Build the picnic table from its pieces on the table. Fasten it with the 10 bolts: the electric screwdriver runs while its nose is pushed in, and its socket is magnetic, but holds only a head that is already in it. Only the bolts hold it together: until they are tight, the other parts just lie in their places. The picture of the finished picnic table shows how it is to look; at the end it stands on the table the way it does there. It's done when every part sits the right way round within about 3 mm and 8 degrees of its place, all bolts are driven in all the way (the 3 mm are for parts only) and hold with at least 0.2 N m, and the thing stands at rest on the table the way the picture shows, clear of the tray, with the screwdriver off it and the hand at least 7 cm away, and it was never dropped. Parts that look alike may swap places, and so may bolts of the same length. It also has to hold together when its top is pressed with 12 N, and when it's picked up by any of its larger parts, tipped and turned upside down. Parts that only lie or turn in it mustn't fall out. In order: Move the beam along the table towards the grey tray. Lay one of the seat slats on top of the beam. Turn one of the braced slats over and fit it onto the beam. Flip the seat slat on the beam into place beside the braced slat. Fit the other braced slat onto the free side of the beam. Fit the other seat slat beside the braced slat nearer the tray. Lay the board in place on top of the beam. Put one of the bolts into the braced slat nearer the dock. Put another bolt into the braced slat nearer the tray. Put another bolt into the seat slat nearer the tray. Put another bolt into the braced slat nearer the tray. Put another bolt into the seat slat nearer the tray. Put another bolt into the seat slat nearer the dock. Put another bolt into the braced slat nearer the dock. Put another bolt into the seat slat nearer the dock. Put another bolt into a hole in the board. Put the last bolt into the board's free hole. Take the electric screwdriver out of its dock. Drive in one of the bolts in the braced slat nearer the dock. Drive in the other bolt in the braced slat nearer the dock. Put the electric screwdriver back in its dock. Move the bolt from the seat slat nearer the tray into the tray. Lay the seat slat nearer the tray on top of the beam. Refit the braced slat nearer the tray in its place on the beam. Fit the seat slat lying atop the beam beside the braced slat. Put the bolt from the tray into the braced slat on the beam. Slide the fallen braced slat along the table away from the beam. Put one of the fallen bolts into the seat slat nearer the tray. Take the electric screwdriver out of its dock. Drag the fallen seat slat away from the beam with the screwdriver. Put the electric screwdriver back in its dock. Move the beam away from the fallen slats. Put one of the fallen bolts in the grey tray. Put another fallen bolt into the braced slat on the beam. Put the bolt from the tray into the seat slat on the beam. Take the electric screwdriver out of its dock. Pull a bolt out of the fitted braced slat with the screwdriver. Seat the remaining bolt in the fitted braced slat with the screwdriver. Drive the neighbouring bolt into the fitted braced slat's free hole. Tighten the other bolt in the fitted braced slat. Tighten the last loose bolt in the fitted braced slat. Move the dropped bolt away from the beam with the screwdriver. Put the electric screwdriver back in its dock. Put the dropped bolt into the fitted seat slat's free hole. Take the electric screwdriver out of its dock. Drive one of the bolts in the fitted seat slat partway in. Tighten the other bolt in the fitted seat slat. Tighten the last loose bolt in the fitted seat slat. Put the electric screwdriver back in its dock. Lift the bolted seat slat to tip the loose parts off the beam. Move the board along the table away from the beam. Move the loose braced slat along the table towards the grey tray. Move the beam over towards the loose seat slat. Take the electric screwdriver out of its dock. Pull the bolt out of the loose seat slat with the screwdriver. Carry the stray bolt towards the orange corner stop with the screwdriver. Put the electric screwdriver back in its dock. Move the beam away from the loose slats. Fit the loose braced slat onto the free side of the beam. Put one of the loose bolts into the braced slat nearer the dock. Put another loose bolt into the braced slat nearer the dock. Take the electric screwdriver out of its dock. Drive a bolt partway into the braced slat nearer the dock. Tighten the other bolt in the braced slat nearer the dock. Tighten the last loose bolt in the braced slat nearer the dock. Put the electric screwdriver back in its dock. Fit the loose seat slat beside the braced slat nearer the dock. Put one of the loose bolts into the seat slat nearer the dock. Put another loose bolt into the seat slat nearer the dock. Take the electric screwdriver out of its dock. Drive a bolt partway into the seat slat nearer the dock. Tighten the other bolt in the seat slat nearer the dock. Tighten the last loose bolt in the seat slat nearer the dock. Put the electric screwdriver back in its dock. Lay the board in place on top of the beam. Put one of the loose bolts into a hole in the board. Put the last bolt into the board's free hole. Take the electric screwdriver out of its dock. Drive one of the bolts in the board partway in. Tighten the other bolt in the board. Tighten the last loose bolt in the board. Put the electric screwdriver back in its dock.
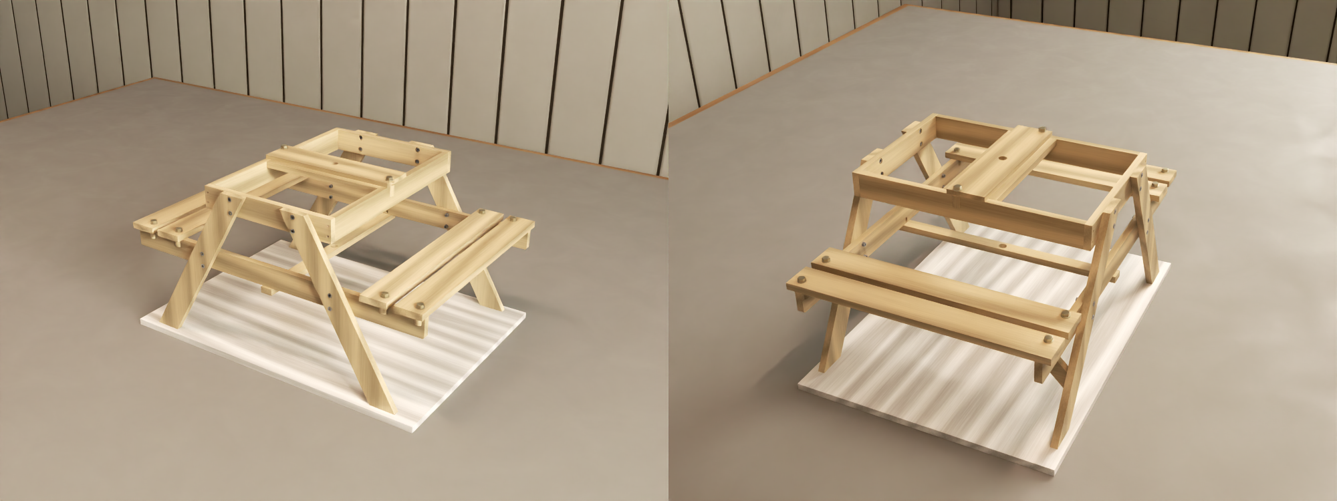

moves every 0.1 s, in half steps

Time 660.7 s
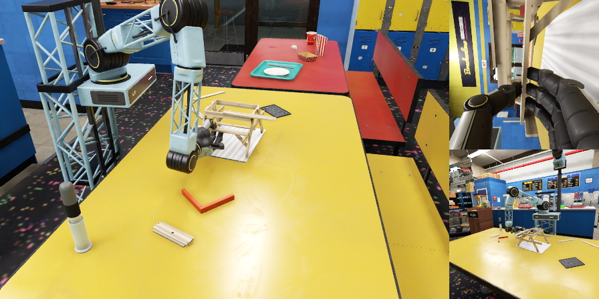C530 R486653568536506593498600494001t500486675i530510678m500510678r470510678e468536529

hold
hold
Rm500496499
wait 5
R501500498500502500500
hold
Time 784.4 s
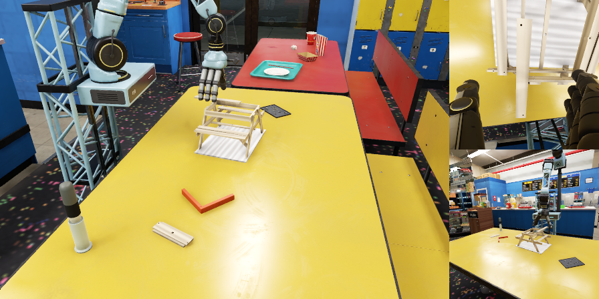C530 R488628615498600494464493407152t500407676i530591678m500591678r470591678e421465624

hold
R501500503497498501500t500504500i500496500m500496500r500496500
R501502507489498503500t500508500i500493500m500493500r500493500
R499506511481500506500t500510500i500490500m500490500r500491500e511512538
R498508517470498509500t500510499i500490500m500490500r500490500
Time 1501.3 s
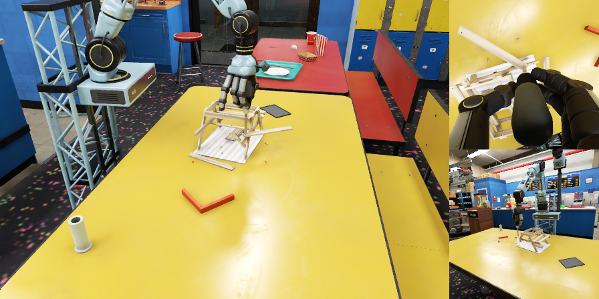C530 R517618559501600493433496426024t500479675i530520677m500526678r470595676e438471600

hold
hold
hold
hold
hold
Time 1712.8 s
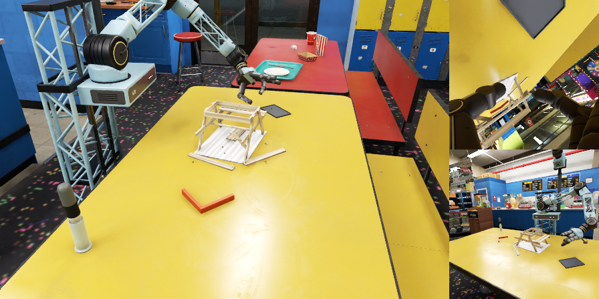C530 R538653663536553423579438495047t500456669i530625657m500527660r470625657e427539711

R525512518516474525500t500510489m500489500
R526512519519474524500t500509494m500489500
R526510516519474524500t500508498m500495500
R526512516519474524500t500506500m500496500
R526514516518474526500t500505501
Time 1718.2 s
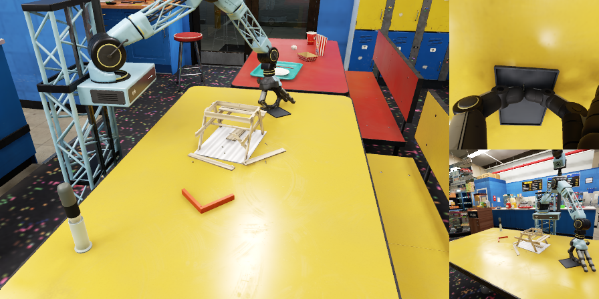C530 R560677682511599488586497551000t500488658i530625657m500510661r470625657e481526652

Ri500498501m500499499r500499501
Rt500499499i500498502r500498502
R500498500
R500492500i500497503r500498502
R500486500t500501500i500498501
R500482500
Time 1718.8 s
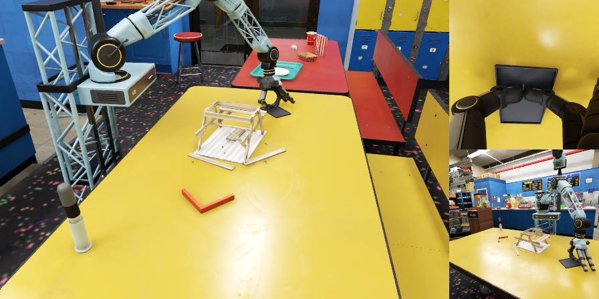C530 R560676682511599488586497551000t500486658i530621660m500510660r470622659e481525652

R498480499
R499480497
R501486498
R500494500
hold
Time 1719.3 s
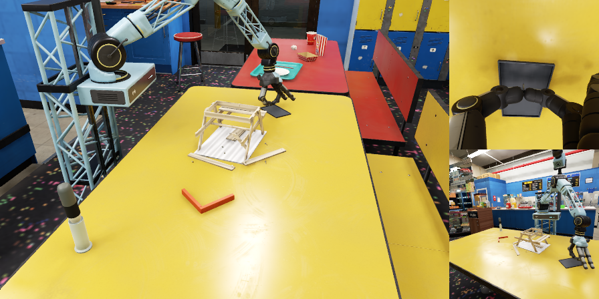C530 R560672682511599488586497551000t500487658i530616664m500510660r470622660e479523651

hold
hold
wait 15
R500498500t500502499i500505496m500499499
R497490496498500499500i500504497m500498499r500498502
R492478494496502500500i500502498r500497503
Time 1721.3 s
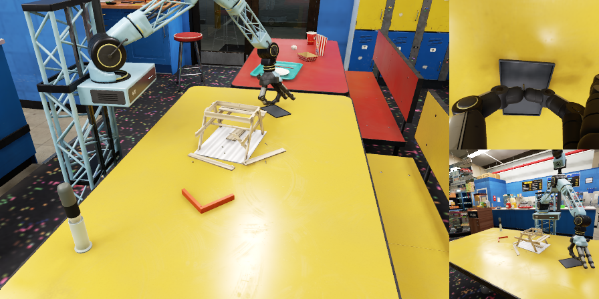C530 R560670681511598487586497551000t500487658i530619662m500510660r470621660e479522651

R482462486491504504500r500496503
R472450476486504506500i500498501
R459442467478506507500i500495503r500499501
R447442460471508507500i500494505
R443446454467510507500i500494504e461470531
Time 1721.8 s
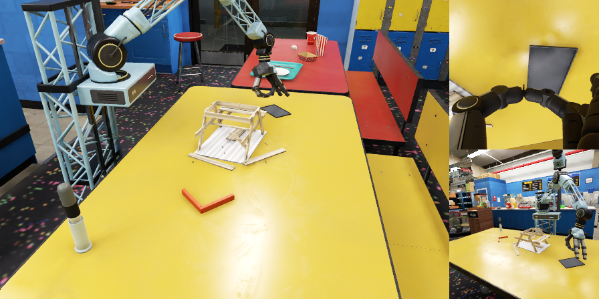C530 R549657673505595469589510545000t500487658i530614666m500510660r470616665e471513655

R441450448463512505500r500501499
R434454444461510502500i500499500
R430460444460510499500i500500499
R429464442459510496500i500501500r500499501
R433470439457508495500i500500501r500498501
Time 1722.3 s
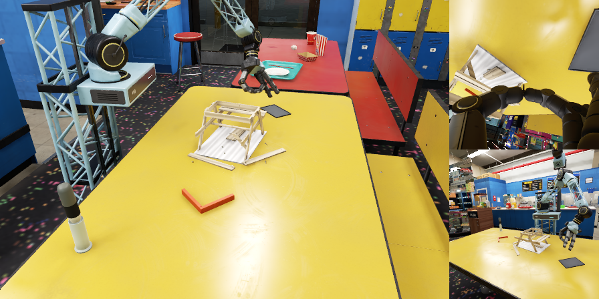C530 R531645657502579439593522531000t500487658i530612667m500510660r470616664e459507666

R432472441457506491500
R431476443456504488500r500500499
R430480440458502485500i500501499r500497502
R428484439458500482500i500502498
R426488435458498477500
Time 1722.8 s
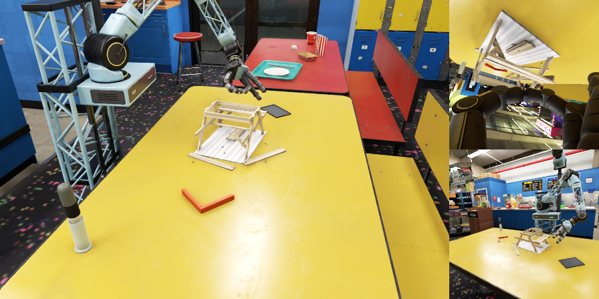C530 R513639640510551414596517521000t500487658i530612667m500510660r470612667e445508681

R424496434459494476500i500499500
R426508435461492475500i500498501
R432516441465492477500
R444526452470492479500e467578571
R461532463477492483500
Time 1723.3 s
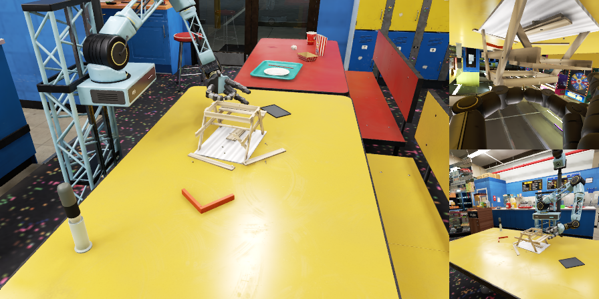C530 R497641625522522405597504524000t500487658i530611667m500510660r470611668e432522701

R477532474488494489500
R487526486494498494500
R496518495
R500512500
hold
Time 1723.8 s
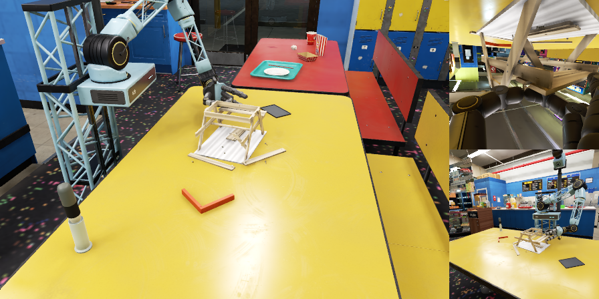C530 R494647622526514404597500526000t500487658i530611667m500510660r470611668e431533707

hold
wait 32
R499500502
R499502502
R496504503
R497504501
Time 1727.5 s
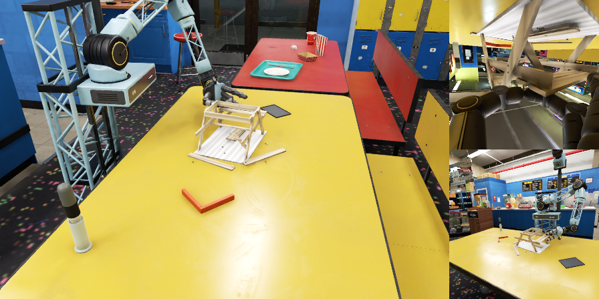C530 R494648622526514404597500526000t500487658i530611667m500510660r470611668e431533707

R500504500
hold
R501500498t500502498
hold
hold
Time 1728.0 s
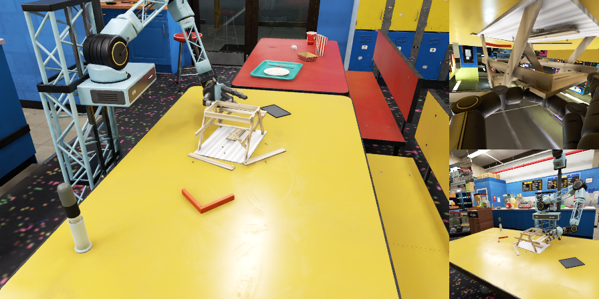C530 R494648622526514404597500526000t500487658i530611667m500510660r470611668e431534708

Rt500502499
hold
hold
hold
Rm500497499
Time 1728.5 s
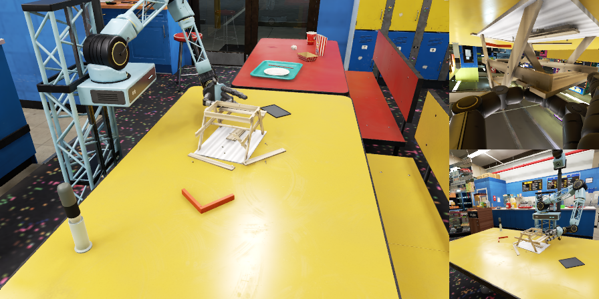C530 R494648622526514404597500526000t500487658i530611667m500510660r470611668e431534708

R500504500
R500506500
R498504499t500501499
hold
Rt500501499
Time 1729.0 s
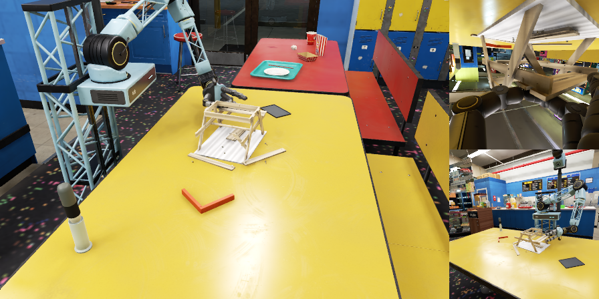C530 R494649622526514404597500526000t500487657i530611667m500509660r470611668e431534708

R500500500
hold
hold
hold
hold
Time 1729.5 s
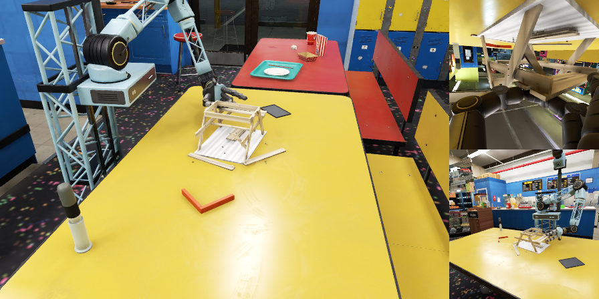C530 R494649622526514404597500526000t500487657i530611667m500509660r470611668e431534708

hold
hold
hold
hold
hold
hold
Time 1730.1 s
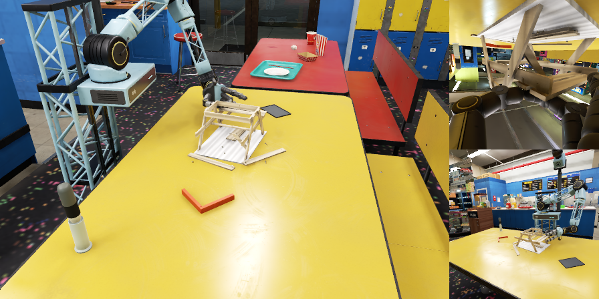C530 R494649622526514404597500526000t500487657i530611667m500509660r470611668e431534708

hold
hold
Rt500501500
Rm500499500
Rt500499500m500501500
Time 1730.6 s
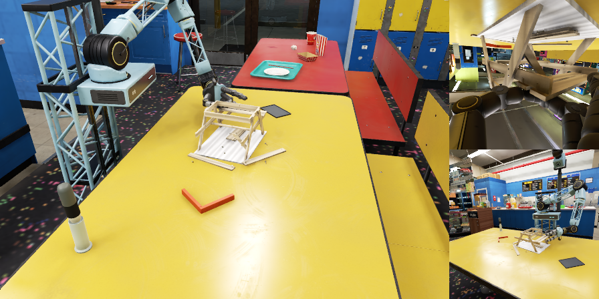C530 R494649622526514404597500526000t500487657i530611667m500509660r470611668e431534708

hold
Rt500498500m500502500
Rt500498500i500505497m500503500r500505496
Ri500509493r500509493
Ri500510492m500502500r500511492
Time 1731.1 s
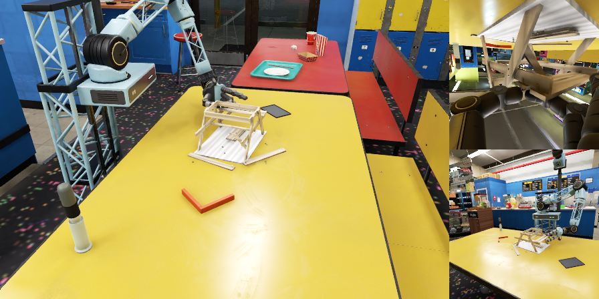C530 R494649622526514404597500526003t500485658i530615665m500512660r470615665e431534708

Ri500508493r500509493
Ri500506495
Rr500502498
Rr500503497
Ri500501499r500504496
hold
Rr500504496
Rr500505496
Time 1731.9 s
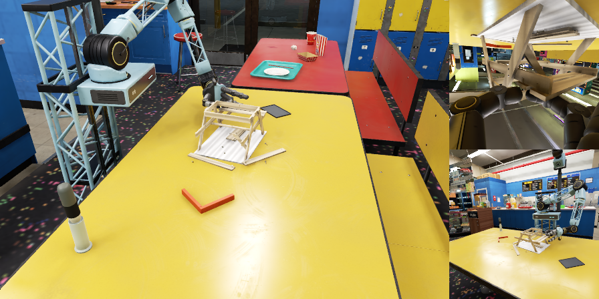C530 R494649622526514404597500526004t500485657i530624657m500513660r470621660e431534708

hold
Rr500503497
hold
hold
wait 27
R500494500
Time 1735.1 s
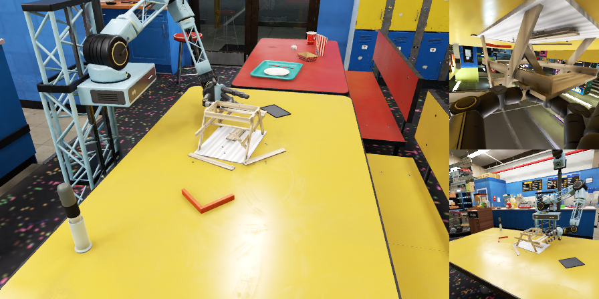C530 R494649622526514404597500526004t500485657i530624657m500513660r470625657e431534708

R499488502
R500484504
R499482506t500499501m500501500
R503470504505504498500t500496501m500504500
R511454497509508496500t500492500m500508500
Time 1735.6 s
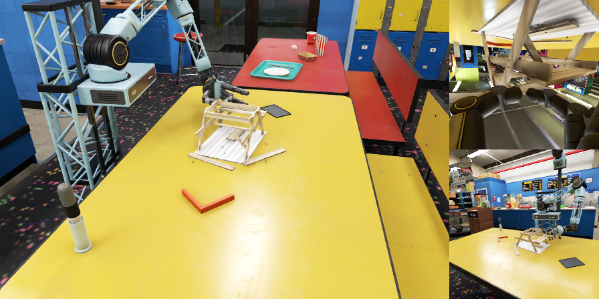C530 R494644624525516404597500525006t500484658i530624657m500514660r470625657e430529706

R524440481518514492500t500489500m500510500
R537430465526520489500m500509500
R549430447534524487500m500505500
R555440432538528484500
R560452426542530481500
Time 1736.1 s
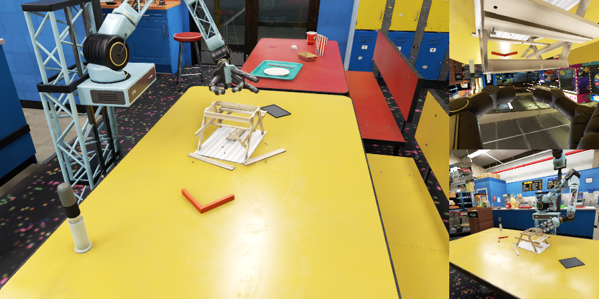C530 R502629615512535407599487508026t500474658i530624657m500524660r470625657e436504684

R563462425544532481500
R563472425546534482500e532442397
R566482424547534480500e528464422
R567492422547534480500e533480434
R566500420547534480500e541490431
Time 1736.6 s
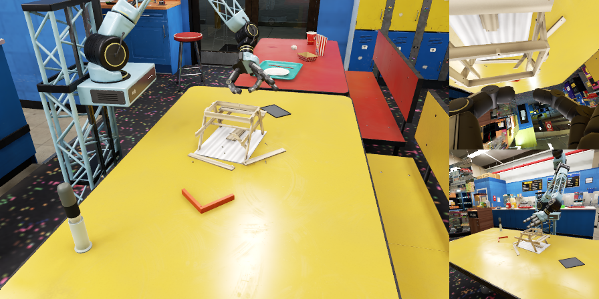C530 R521622593493573432590475464028t500473658i530624657m500524660r470625656e445491659

R566510420547532480500e548498428
R561518424544530481500e553504426
R559530427543530480500e561512424
R558540429543530480500e566522420
R555550432542528481500e569534421
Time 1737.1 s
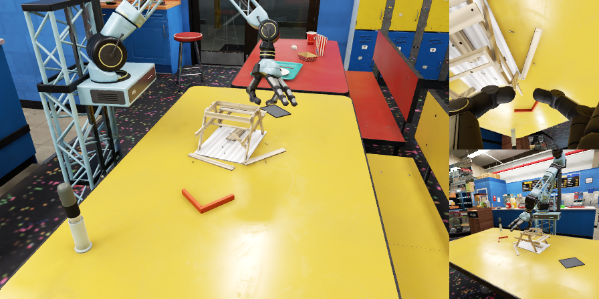C530 R536628575492593465572481433028t500473658i530624657m500524660r470625656e462494640

R550558436539526482500e568544428
R539568448531522485500e563546434
R524580463522514489500
R510590481513508493500
R500600496
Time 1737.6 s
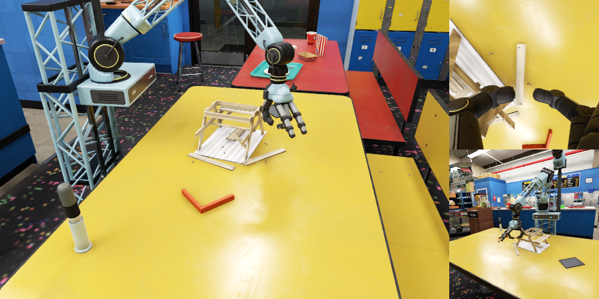C530 R547646562499600492556494417028t500473658i530624657m500524660r470625656e478507623

R497598505504500497500
R498588508
R497566505
R496542507
R497520505
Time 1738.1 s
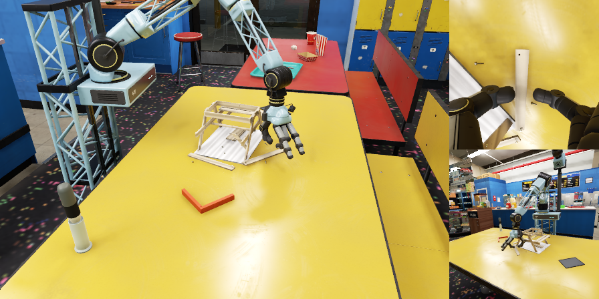C530 R548668562500600494555495417028t500473658i530624657m500524660r470625656e485517619

hold
hold
hold
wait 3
R498502499
R497510501
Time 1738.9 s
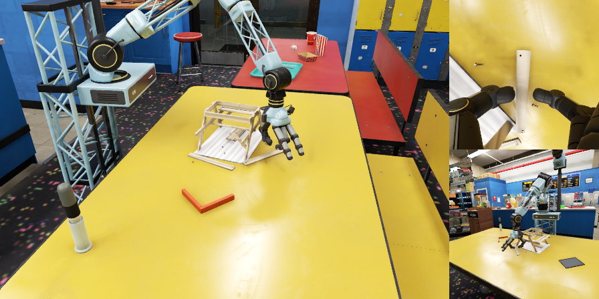C530 R547669562501600494555495417028t500473658i530624657m500524660r470625656e486517619

R498518504
R498526504499498502500
R499530502
R500528500
R500520500
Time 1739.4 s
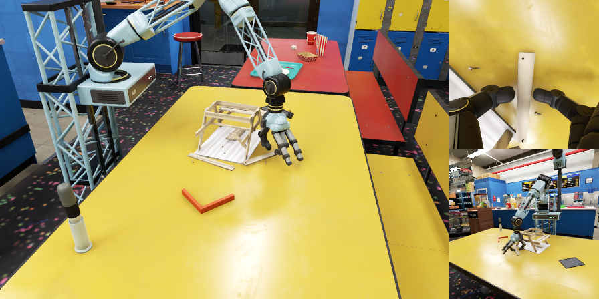C530 R547676563500600494556495417028t500473658i530624657m500524660r470625656e488521618

R500514500
R500508500
hold
hold
Rt500504500m500497500
